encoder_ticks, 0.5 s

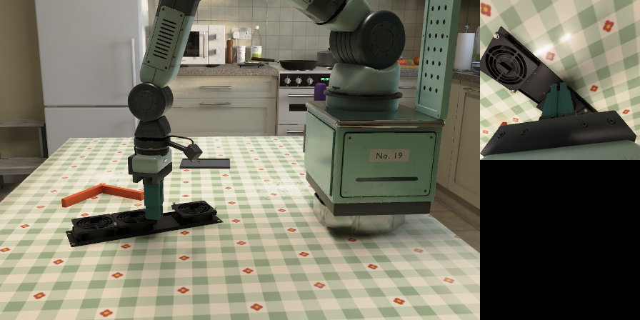R joints -17 54 -9 110 25 18 4, 438 54 43, 0 1 -100, 27 96 1, 5. Camera 362 1009 400, -10 -96 -25, -100 10 1
1849,2664,1951,3297,2327,2251,2098,5

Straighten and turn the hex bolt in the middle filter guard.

1778,2679,1865,3295,2506,2281,2395,0
